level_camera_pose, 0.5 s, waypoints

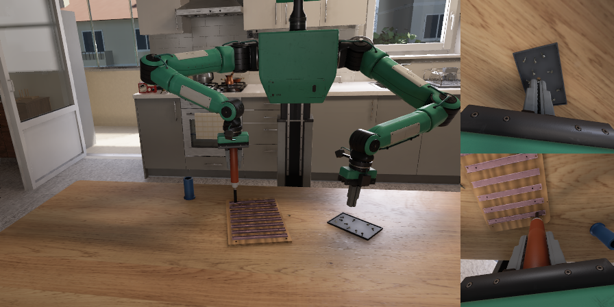R -4 440 1176, 0 100 1, -100 0 -4, 29. L 381 526 1009, -13 99 -2, 95 13 28, 2. Base. Camera 606, -1 32 95, 100 4 0
R499610544500600501400500496029 L595631502487599498595513528002 B500500500

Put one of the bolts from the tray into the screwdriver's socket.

R499611544500600501400500496000 L584630509447585493548536580000
